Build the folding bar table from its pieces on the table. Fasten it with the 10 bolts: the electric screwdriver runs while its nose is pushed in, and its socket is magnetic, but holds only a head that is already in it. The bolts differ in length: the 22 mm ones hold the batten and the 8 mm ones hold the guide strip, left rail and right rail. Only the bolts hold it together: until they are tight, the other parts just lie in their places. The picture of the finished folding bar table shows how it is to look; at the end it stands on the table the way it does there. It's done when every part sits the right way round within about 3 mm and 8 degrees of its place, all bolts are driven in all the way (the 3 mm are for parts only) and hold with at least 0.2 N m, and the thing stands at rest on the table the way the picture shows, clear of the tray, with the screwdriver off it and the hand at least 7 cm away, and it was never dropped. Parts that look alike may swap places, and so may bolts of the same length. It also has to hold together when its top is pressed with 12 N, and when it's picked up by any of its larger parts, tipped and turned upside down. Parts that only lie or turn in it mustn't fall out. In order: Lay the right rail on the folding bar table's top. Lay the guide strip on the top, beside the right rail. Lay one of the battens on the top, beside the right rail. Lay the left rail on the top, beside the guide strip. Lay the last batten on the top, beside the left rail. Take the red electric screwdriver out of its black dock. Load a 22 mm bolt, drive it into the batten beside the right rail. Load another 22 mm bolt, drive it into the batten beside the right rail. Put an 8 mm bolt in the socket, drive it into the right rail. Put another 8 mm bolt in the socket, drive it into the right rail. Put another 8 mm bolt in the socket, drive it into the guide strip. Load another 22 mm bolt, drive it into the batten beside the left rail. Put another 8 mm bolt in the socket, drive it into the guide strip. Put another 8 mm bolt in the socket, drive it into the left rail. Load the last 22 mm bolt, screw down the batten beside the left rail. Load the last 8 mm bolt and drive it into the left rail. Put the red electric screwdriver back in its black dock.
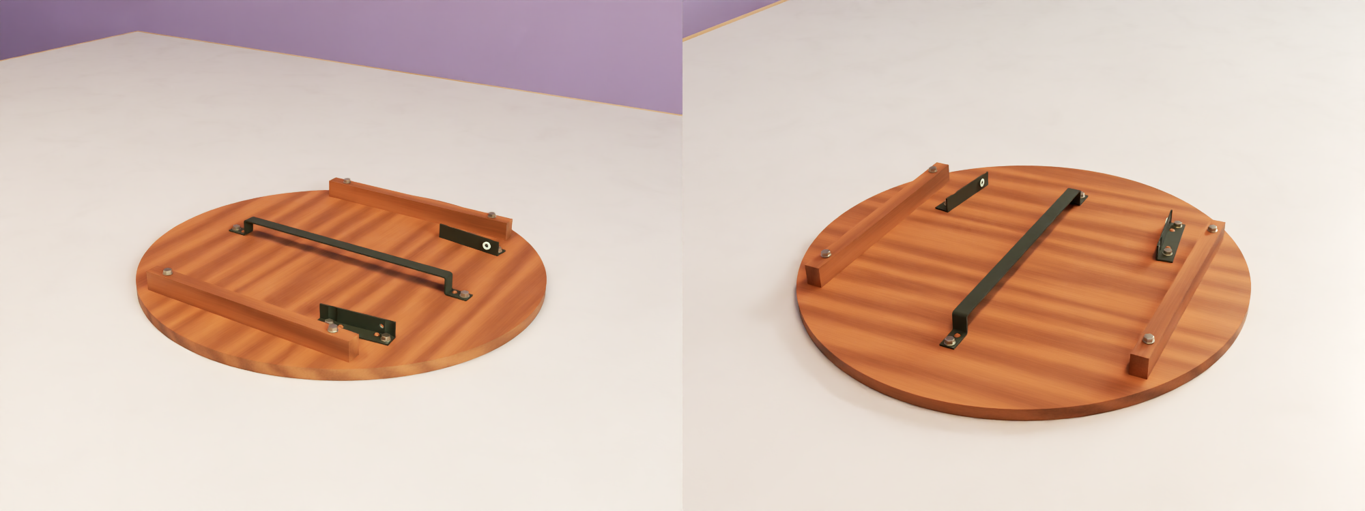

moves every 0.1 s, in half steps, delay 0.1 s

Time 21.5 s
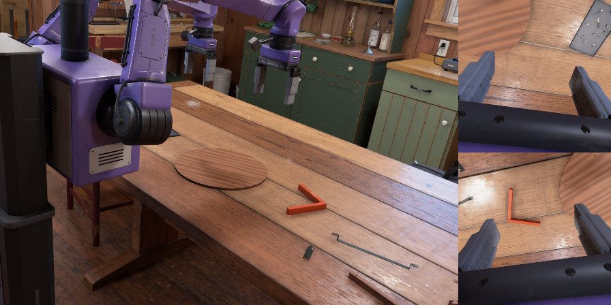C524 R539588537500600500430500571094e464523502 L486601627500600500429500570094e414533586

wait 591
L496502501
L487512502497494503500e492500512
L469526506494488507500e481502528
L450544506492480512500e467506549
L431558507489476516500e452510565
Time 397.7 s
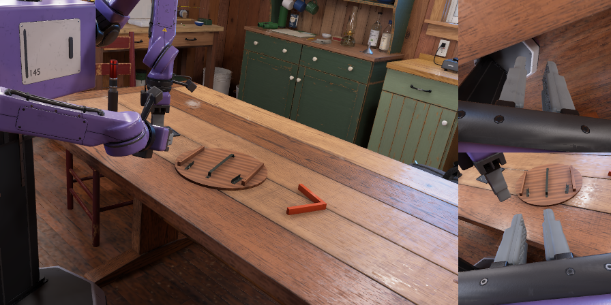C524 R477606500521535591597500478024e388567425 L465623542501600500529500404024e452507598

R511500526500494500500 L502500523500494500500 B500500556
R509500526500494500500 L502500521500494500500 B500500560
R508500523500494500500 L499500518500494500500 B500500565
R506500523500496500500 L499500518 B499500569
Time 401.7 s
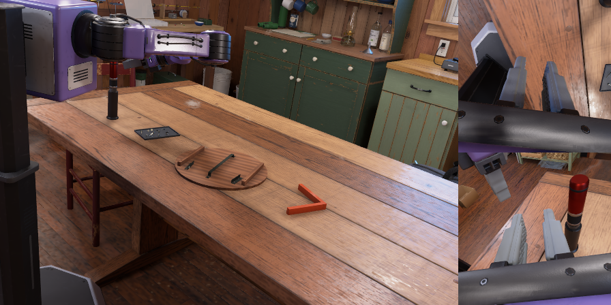C524 R418606665408535519521500598024e497566579 L377623653499600500595501530024e320508638

hold
hold
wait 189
R500500500502498499506
R497498503512494493500
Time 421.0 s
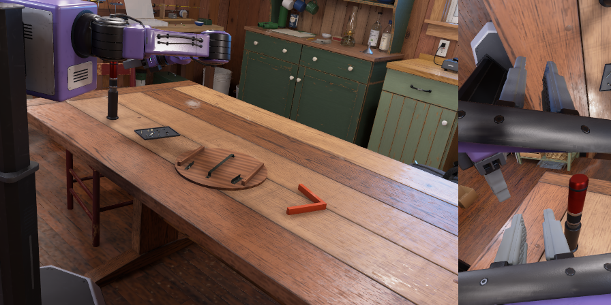C524 R418606665408535519521500598030e497566579 L377623653499600500595500530024e320508638

R494496507525486484509
R489494509541478474500
R488492513551470467506
R485492516559466463500
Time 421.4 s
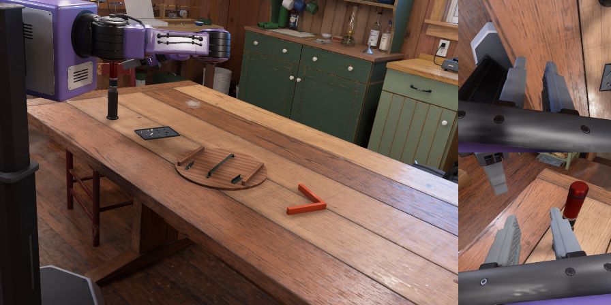C524 R417605666411543517508478597045e496564581 L377623653499600500595500530024e320508638

R486492519561464463505e486486525
R484492518559460463500 Le500500500
R485492516557458462500e483488528
R484490518557456462500 Le507492504
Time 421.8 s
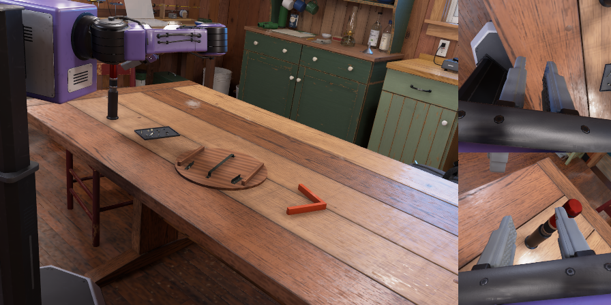C524 R414604670418556515479447582050e494561586 L377623653500600500595500530024e320509637

R487496517554454464500e481492530
R488490519554452464500 Le505494504
R487496517552448465505
R487492517550446465500e475488534
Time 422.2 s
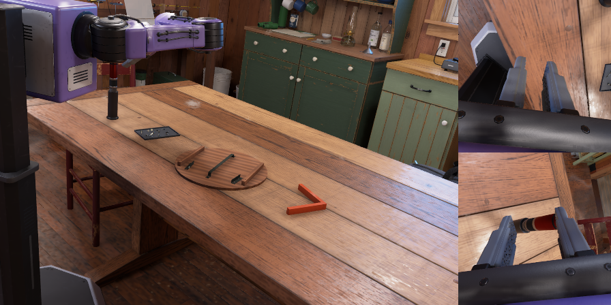C524 R412603672428568513446433551055e490558592 L377623653499600500595501530024e320508638

R487496517546444465497
R487494517544442465500
R489494518543442467500
R487494517541438466500
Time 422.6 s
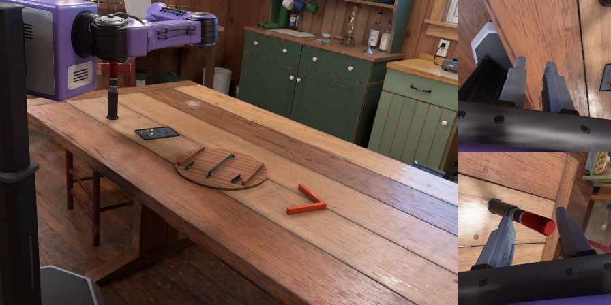C524 R410602675439579510422438510052e485556598 L377623653499600500595501530024e320508638

R487494517539438468500e467492536
R487496517535436466500 Le500500500
R489498518532434468500
R489500518530432469500
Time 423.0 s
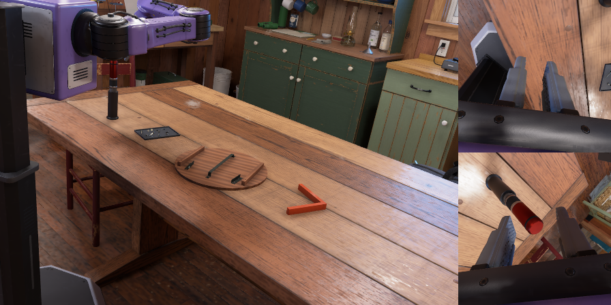C524 R408602678452587508416457467052e479555604 L377624653499600500595501530024e321508638

R489498518527430470500
R487498517525430470500
R487498517524428469500
R487498517521428471500e451496534
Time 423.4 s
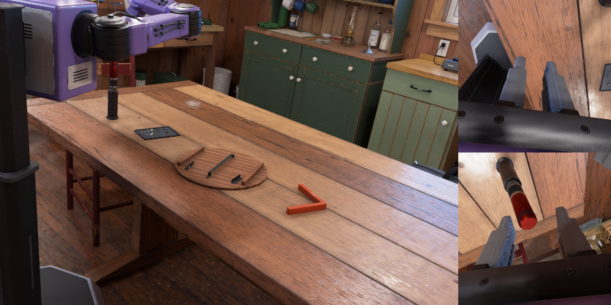C524 R406601681466594505433479429052e471553610 L377623653499600500595501530024e320508638

R487498517519428472500
R487498517514426473500
R489498518512426472500e442502529
R489498518508424473500
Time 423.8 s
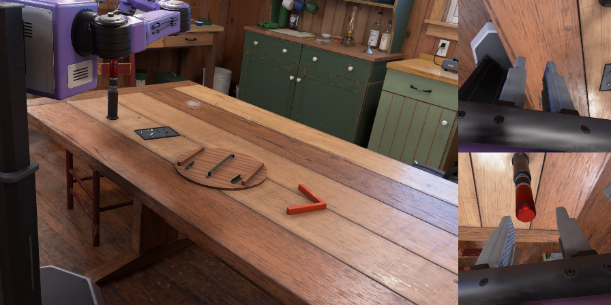C524 R404601685480598502468495405052e462553615 L377623653499600500595501530024e321508638

R489498518505426474500
R489498516505430476500
R490500514504440478500
R493502510503452482500e463506512
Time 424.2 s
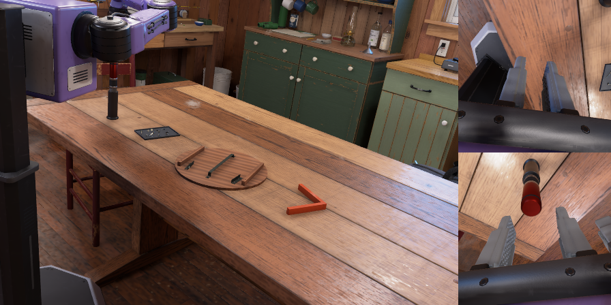C524 R402601688494600499509500400052e452553619 L377623653499600500595500530024e320509637

R496500507501466488500
hold
R499500502501492498500
hold
